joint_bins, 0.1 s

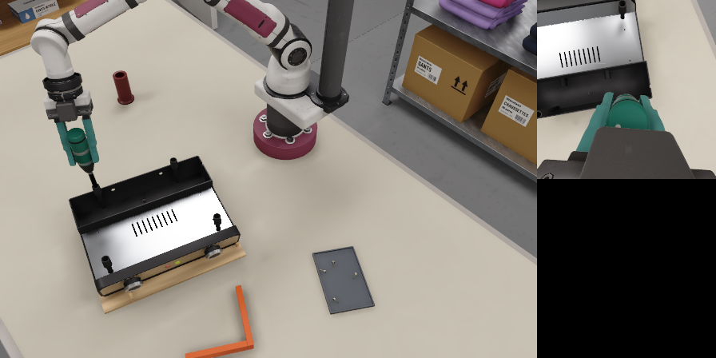R joints 18 39 73 -1 78 -108, 498 -82 203, 17 29 -94, 87 -50 0, 34. Camera 692 695 970, -44 -48 -76, -75 66 1

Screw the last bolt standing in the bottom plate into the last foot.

128 128 128 128 128 128 0
